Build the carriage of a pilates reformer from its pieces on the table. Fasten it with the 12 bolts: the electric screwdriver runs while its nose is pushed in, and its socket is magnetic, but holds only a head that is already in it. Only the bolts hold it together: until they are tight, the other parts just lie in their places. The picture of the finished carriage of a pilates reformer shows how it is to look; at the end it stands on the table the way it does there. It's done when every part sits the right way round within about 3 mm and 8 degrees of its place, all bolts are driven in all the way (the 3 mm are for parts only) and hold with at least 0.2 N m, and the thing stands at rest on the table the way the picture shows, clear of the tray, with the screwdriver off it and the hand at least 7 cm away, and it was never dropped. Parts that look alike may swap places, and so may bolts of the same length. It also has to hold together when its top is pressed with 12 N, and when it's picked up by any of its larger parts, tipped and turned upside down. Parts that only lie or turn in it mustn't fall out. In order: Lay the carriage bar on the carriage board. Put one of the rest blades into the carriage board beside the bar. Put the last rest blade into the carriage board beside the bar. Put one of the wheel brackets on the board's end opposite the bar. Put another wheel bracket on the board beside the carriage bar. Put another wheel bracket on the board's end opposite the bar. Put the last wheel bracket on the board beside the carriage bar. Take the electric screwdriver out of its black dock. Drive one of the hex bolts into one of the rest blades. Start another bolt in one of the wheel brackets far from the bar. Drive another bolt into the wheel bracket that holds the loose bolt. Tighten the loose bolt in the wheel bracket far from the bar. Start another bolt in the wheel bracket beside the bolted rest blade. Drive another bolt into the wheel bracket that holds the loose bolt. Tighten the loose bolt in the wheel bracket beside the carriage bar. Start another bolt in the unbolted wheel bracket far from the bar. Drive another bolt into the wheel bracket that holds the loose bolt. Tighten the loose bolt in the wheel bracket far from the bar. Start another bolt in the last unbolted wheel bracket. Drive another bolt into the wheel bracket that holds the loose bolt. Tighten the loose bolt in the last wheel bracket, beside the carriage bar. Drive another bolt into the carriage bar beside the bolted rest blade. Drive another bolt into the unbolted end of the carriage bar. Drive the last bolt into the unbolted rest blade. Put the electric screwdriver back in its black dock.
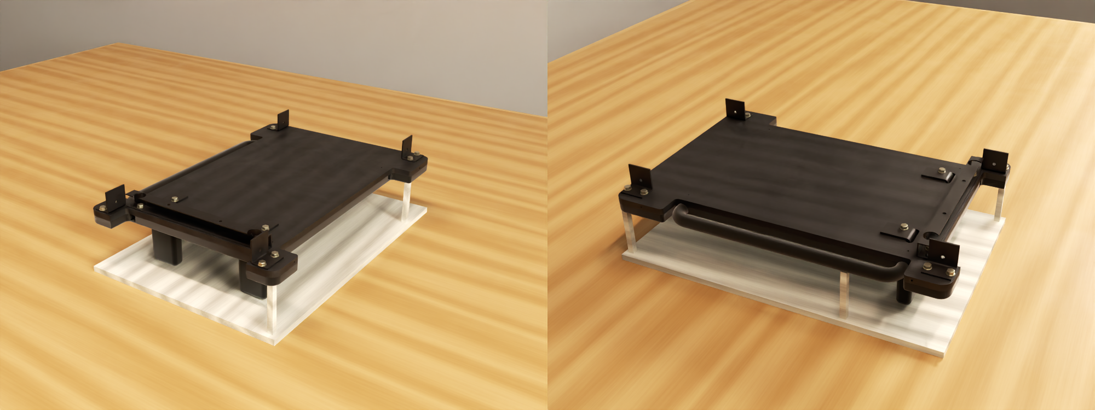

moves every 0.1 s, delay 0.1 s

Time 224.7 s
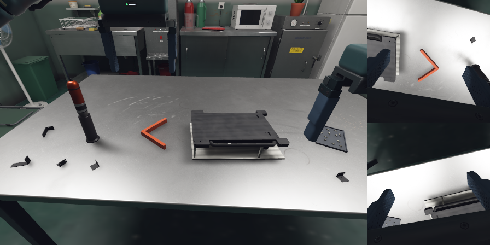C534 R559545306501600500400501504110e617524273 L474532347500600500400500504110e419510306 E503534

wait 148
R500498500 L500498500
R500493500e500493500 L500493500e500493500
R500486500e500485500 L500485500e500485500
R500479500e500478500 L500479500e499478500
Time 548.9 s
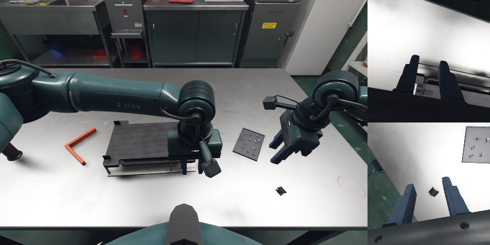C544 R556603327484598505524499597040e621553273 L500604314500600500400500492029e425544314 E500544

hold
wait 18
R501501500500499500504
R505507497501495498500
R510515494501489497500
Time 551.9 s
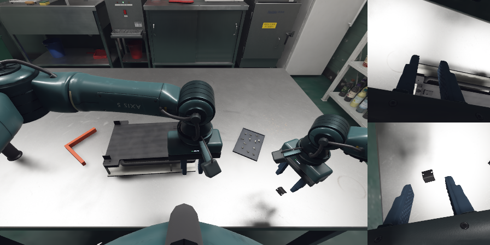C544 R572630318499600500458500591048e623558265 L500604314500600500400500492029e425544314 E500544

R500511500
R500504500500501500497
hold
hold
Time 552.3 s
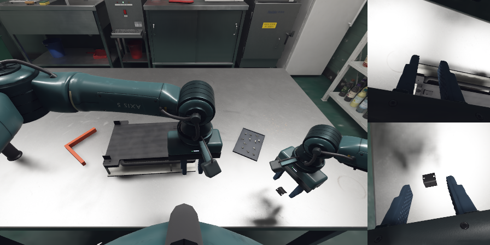C544 R572634318500600500457500591052e623559266 L500604314500600500400500492029e425544314 E500544

hold
hold
hold
hold
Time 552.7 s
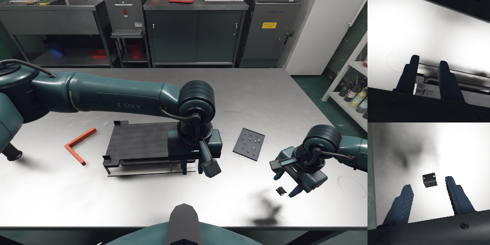C544 R572634318500600500458500591049e623559266 L500604314500600500400500492029e425544314 E500544

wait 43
R500500500500500500497
R500507501
R500515501
R500518500
R500516500
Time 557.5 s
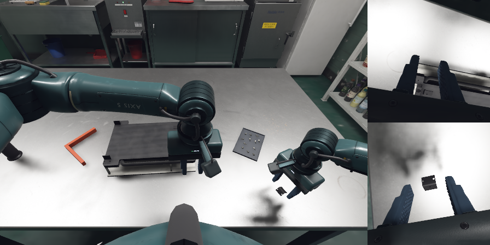C544 R572639319500600500458500591049e622561266 L500604314500600500400500492029e425544314 E500544

R501514500
R500512499500501500497
R500508499
R500503500501500500497
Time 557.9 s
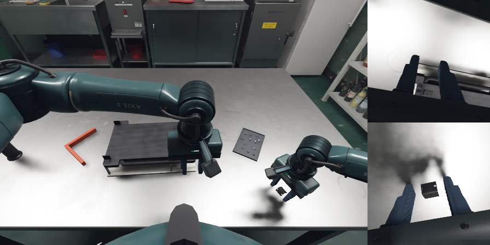C544 R572644318500600499459500591044e621563267 L500604314500600500400500492029e425544314 E500544

hold
R500499500500500500497
hold
R500500500500500500497
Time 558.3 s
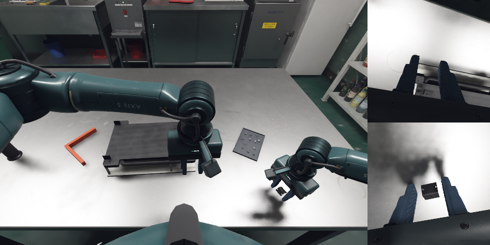C544 R572644318500600500459500591038e621563267 L500604314500600500400500492029e425544314 E500544

hold
R500500500500500500497
hold
R500500500500500500497
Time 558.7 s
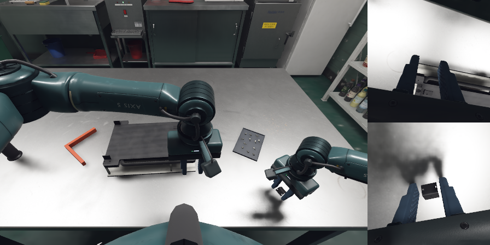C544 R572644318500600500458500591032e621563267 L500604314500600500400500492029e425544314 E500544

hold
R500500500500500500497
hold
R500500500500500500497
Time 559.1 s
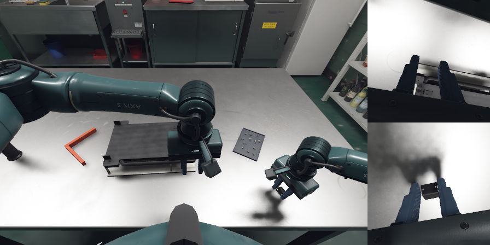C544 R572644318500600500458500591026e621563267 L500604314500600500400500492029e425544314 E500544

hold
R500500500500500500497
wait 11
R500492500
R500482500
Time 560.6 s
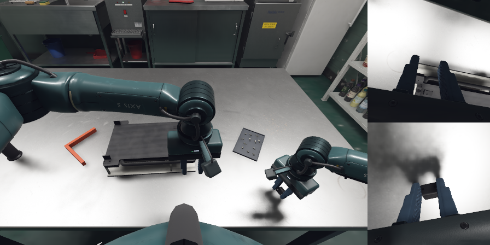C544 R572643318500600500458500591023e622562267 L500604314500600500400500492029e425544314 E500544

R497474501498505501500
R493471501496511502500
R487475503493520504500
R480482505490528505500e493500516
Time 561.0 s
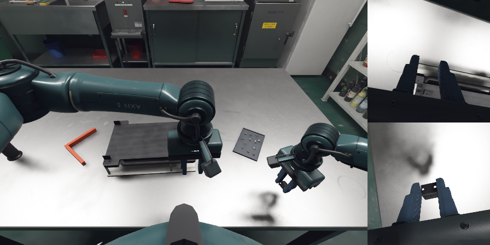C544 R569632319496600495474504597023e622560268 L500604314500600500400500492029e425544314 E500544

R476486508488532506500
R476487508487533505500
R476487507485533505500
R475486507485532504500
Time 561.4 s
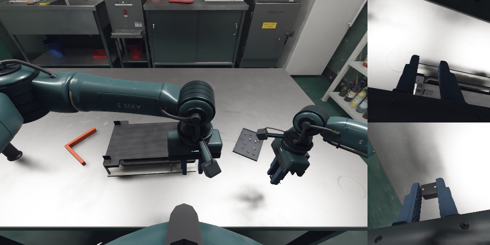C544 R559626322482596481521523595023e617562276 L500604314500600500400500492029e425544314 E500544

R475486507484532503500 L499497502499495498500
R475486508483532503500 L497494505499488496503
R475486509481531502500 L496491508498480493500
R475486509480530501500 L496488511496473491503
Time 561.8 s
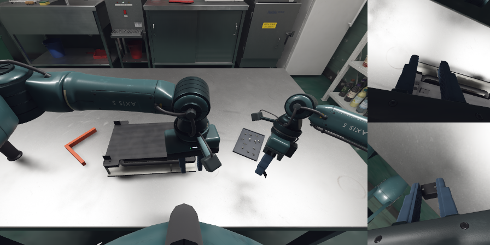C544 R548620326466589469559546566023e612564283 L499602316506600499403505475032e421544313 E500544

R476486509478529501500 L495486513495469490500
R476486509478528501500 L495485514495469489500
R476485509477527500500 L495485513494469489500
R475485509475527499500 L495485513493469489504
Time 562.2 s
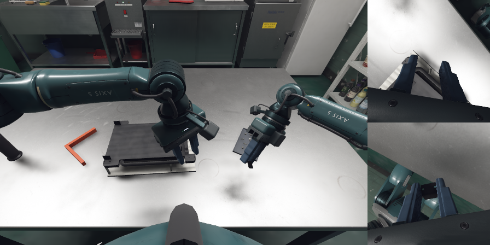C544 R538614329450576459578561517023e606566289 L497595322523597497427515434034e410545310 E500544

R475485509474525498500 L496485512493470489500
R475485509473523498500 L496484512492470489500
R475484509472522499500 L495484513491470488500
R475484510471521499500 L495484514491470487503
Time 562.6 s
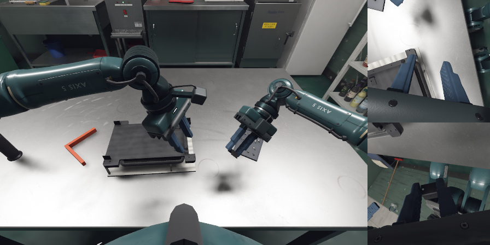C544 R528608332437561452577556471023e600568293 L495589326538593500461516409038e404546307 E500544

R475484510470520498500 L494484515490470487500
R475484510469518498500 L494484515489471487500
R475484511468516498500 L495484515489472487500
R474483511467514498500 L495483515488472486504e484500489
